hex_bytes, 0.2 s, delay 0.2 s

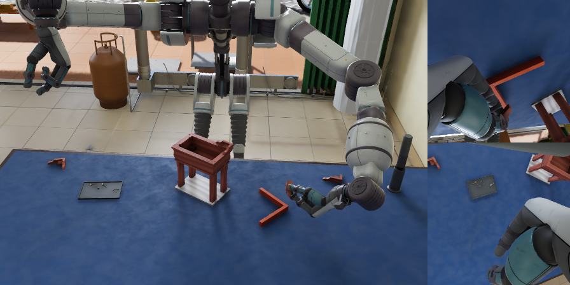R -501 552 1126, -48 67 -56, 60 72 35, 7, tips 22 38 153, 23 78 155, 9 55 93. L 266 943 1138, -77 -8 63, 3 -100 -8, 0, tips 22 -50 154, 24 -72 157, 9 -56 79. Base. Camera 1803, 0 55 83, 100 0 0

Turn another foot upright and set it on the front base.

800800800800800800EF88008008008008008008008008008B37D18AB80C6D9AB5FFF800800800800800800800800800800800800
